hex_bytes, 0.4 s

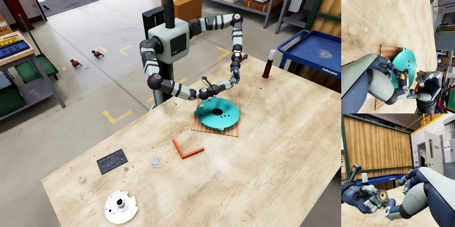R 308 816 1038, 56 31 77, 79 -49 -37, 22, tips 14 16 91, 14 64 92, 5 37 63, -8 34 56. L 334 832 1072, -57 -22 -79, -32 -83 46, 5, tips 15 -27 90, 15 -51 91, 5 -38 53, -9 -36 47. Base. Camera 983, -5 72 69, 100 7 0

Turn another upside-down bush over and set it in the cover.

7FD8088327E681E7FDBB18008008008008008008008008008008008007EB80986F74B8787DFFFF800800800800800800800800800800800800800800800
